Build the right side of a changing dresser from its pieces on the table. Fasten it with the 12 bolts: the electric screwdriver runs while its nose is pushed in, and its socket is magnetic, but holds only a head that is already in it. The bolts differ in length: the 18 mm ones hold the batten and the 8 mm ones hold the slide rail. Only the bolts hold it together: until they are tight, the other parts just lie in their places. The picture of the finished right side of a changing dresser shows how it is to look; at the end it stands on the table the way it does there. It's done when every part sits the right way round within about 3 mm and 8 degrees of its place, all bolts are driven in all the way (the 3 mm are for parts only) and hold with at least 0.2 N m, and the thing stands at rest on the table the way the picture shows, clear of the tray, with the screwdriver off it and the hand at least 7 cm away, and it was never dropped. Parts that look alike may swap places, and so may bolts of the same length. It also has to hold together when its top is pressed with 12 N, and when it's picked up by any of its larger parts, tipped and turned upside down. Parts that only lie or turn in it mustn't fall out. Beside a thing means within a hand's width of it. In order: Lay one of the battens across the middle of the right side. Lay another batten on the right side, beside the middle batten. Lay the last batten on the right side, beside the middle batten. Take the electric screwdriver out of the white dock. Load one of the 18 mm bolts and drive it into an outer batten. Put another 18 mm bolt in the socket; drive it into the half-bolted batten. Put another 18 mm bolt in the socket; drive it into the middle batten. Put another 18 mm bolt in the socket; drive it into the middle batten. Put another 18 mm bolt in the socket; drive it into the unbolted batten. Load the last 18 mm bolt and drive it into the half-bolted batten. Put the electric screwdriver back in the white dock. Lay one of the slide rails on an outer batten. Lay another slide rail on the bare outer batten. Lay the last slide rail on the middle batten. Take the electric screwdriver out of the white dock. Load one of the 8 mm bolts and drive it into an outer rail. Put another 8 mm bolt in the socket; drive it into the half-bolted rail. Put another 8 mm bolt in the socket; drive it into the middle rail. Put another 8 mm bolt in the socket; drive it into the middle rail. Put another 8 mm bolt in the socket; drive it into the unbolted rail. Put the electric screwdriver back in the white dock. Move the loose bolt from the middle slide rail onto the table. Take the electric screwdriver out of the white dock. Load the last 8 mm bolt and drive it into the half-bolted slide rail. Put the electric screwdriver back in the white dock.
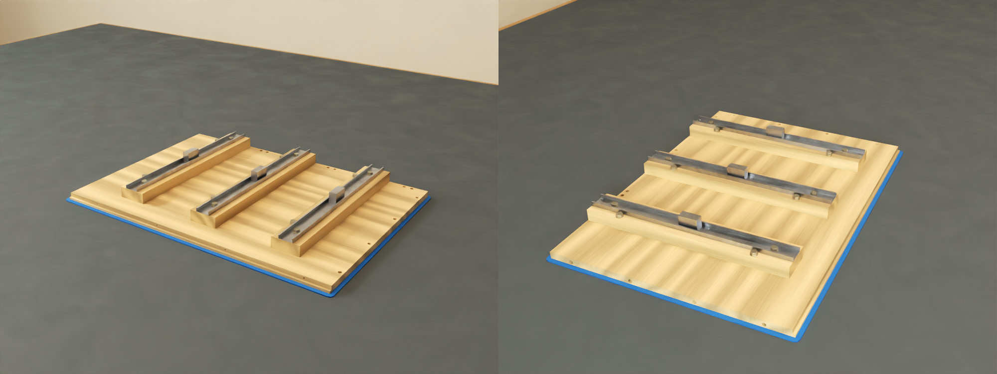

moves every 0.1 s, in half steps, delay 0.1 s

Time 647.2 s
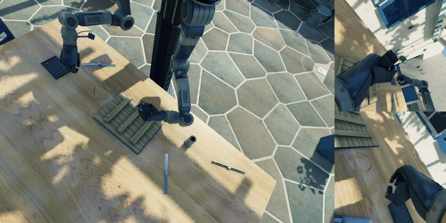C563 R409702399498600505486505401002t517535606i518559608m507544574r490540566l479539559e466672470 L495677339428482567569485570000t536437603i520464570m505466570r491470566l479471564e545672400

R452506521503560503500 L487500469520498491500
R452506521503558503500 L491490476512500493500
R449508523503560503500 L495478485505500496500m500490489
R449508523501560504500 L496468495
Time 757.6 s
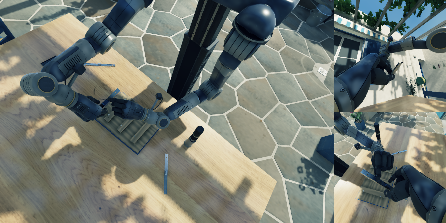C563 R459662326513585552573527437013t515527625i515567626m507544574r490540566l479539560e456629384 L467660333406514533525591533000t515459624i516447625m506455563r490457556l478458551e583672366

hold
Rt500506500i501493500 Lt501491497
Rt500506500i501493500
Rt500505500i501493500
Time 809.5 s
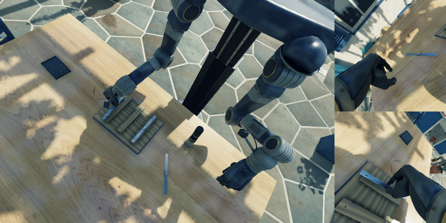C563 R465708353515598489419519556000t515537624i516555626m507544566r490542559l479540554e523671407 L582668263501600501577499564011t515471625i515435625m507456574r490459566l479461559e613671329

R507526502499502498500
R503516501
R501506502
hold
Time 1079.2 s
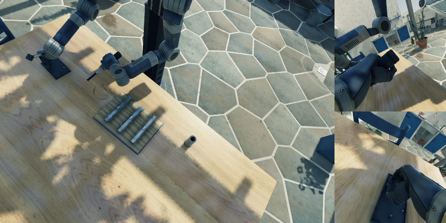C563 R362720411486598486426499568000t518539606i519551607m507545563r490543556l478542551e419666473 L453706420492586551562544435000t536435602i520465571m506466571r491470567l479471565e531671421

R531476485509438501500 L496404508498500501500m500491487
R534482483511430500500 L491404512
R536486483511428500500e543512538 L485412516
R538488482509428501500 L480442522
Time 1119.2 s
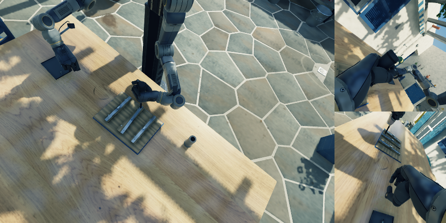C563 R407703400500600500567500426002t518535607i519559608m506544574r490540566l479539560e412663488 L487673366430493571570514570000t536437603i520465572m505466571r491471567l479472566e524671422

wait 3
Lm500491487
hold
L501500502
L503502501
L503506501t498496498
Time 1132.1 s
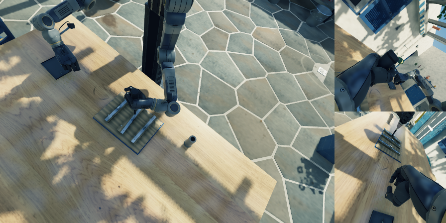C563 R407703400500600500567500426002t518535607i519559608m506544574r490540566l479539560e412663488 L479670353430493571570514570000t536438603i520465571m505467571r491471567l479472566e526671411

L474500458
L480506467
L489512481
L496516495
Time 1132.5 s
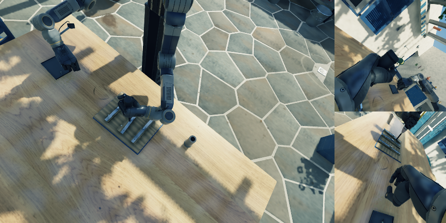C563 R407703400500600500567500426002t518535607i519559608m506544574r490540566l479539560e412663488 L474671343430493571570514570000t536438603i520465571m506466571r492471567l479472566e527670401

L499514504r499489485
L499508504i501491485
L498502505
L496498506
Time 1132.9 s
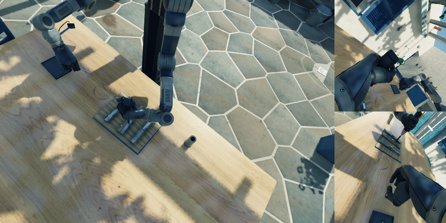C563 R407703400500600500567500426002t518535607i519559608m506544574r490540566l479539560e412663488 L473674343430493571570514570000t536438603i520465572m506466571r492471567l479472566e527670400

L496498506
L496498506
L496498506
L498498505
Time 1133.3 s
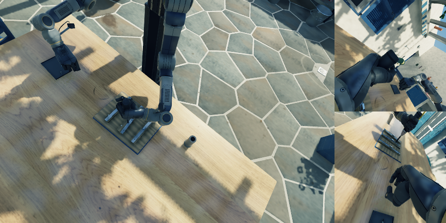C563 R407703400500600500567500426002t518535607i519559608m506544574r490540566l479539560e412663488 L472675343430493571570514570000t536438603i520465572m506466571r491471567l479472566e527670401

L498498505r498489485
L496498506
L496496506
L496496506l499488479
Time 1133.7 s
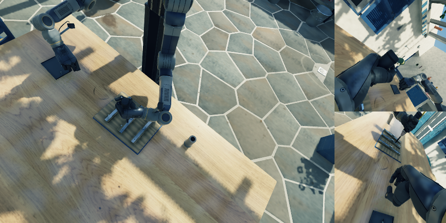C563 R407703400500600500567500426002t518535607i519559608m506544574r490540566l479539560e412663488 L471675344430493571570513570000t536438603i520465572m506466571r491471567l479472566e527670402

L496498506
L496498506
L498496505
L498496505r499489485
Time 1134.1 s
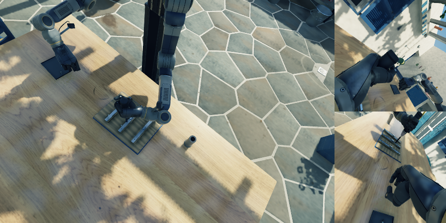C563 R407703400500600500567500426002t518535607i519559608m506544574r490540566l479539560e412663488 L470675345430493571570514570000t536438603i519465572m506466571r491471567l479472566e526670402

L498498505
L498498505
L501498502m500491486
L504496501
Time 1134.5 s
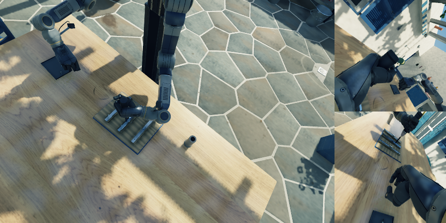C563 R407703400500600500567500426002t518535607i519559608m506544574r490540566l479539560e412663488 L469675345430493571570513570000t536438603i519465572m506466571r491471567l479472566e526670403

L506488498
L506478500
L512476509
L518480521
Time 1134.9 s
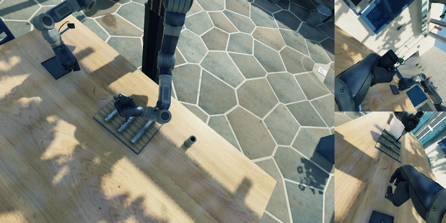C563 R407703400500600500567500426002t518535607i519559608m506544574r490540566l479539560e412663488 L470672345430493571570514570000t536437603i519465572m506467571r491471567l479472566e526670403

L525488534r500488485
L532494542
L536498547
L537498548
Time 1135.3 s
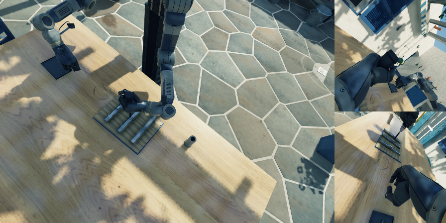C563 R407703400500600500567500426002t518535607i519559608m506544574r490540566l479539560e412663488 L475670351430493571570513570000t536437603i519465572m506467571r492471567l479472566e526671410

L537496548
L536498547
L533502543r499489485
L526506537
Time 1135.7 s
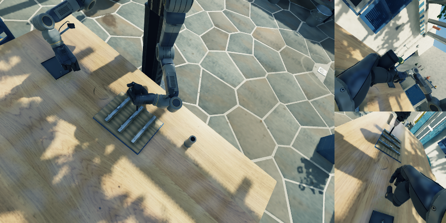C563 R407703400500600500567500426002t518535607i519559608m506544574r490540566l479539560e412663488 L483670361429493571569513571000t536437603i519465572m506467571r492471567l479472566e525671419

L516510522
L507514508
L503510501
hold
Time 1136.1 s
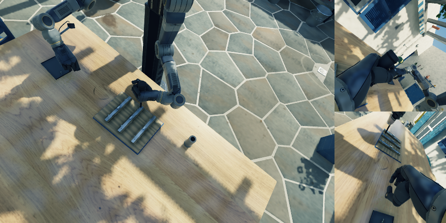C563 R407703400500600500567500426002t518535607i519559608m506544574r490540566l479539560e412663488 L487673366430493571570514571000t536437603i519465572m506467571r491471567l479472566e524671422

L501498502m499490487
hold
Lr498489485
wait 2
L501498502
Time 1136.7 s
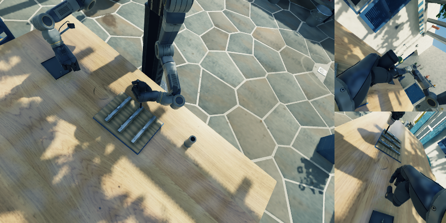C563 R407703400500600500567500426002t518535607i519559608m506544574r490540566l479539560e412663488 L487673366430493571570514570000t536437603i519465572m505466571r491471567l479472566e524671422

hold
Lm500490487
hold
Li502491484
Lr499488485
hold
hold
hold
hold
hold
Lr499488485
hold
Ll500488479
Li502491485
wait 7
Ll499488479
hold
Li501491485m500490487
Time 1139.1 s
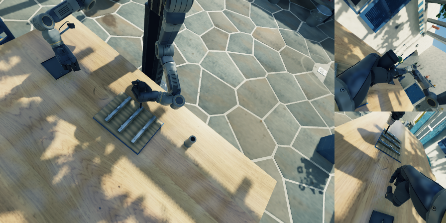C563 R407703400500600500567500426002t518535607i519559608m506544574r490540566l479539560e412663488 L487673366430493571570514570000t536437603i520465572m505466571r491471567l479472566e524671422

hold
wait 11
L500496500
L496490495
L491484486
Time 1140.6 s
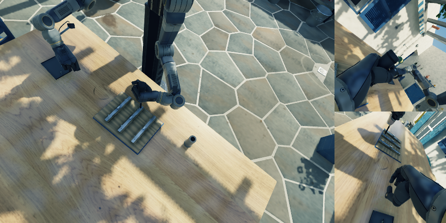C563 R407703400500600500567500426002t518535607i519559608m506544574r490540566l479539560e412663488 L487673366430493571570513570000t536437603i519465572m506466571r491471567l479472566e524671422

L485484476
L483488464
L484494455
L486498454
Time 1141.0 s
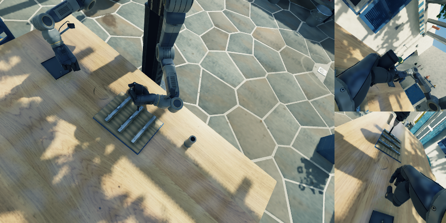C563 R407703400500600500567500426002t518535607i519559608m506544574r490540566l479539560e412663488 L483670359430493571570514570000t536437603i519465572m506466571r491471567l479472566e525671417

L488506468m500491486
L495512485
L499512496
L500510500
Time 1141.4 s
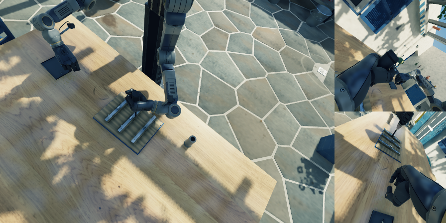C563 R407703400500600500567500426002t518535607i519559608m506544574r490540566l479539560e412663488 L481673352430493571570514570000t536437603i519465572m506467571r491471567l479472566e526671410

L497504499
L497500497i502491485
L497496497
L497496499
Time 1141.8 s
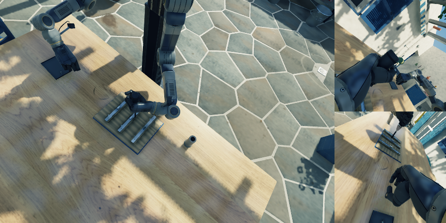C563 R407703400500600500567500426002t518535607i519559608m506544574r490540566l479539560e412663488 L481674352430493571570514570000t536437603i520465572m506467571r491471567l479472566e526671409

L497496499
L499498498
L499498498
L498498501m500490487
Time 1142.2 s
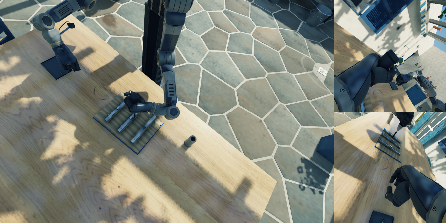C563 R407703400500600500567500426002t518535607i519559608m506544574r490540566l479539560e412663488 L480674351430493571570514570000t536437603i520465572m506467571r491471567l479472566e526671408

hold
L502494506
L505486509
L508482510
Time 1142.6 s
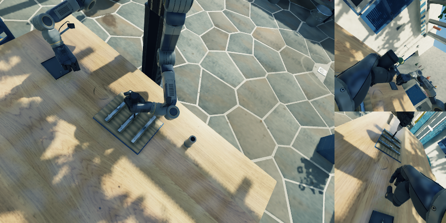C563 R407703400500600500567500426002t518535607i519559608m506544574r490540566l479539560e412663488 L480673351430493571570513570000t536437603i520465572m506466571r491471567l479472566e526671408

L512484517
L516492522l499488480
L512506517
L505516509
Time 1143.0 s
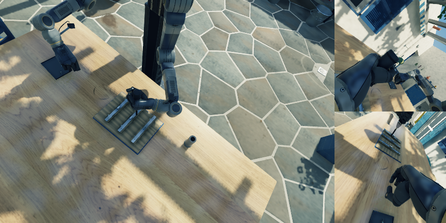C563 R407703400500600500567500426002t518535607i519559608m506544574r490540566l479539560e412663488 L483671354430493571570513570000t536437603i520465572m506466571r491471567l479472566e526671412

L501516504
L499510503
L498504505
L496500506
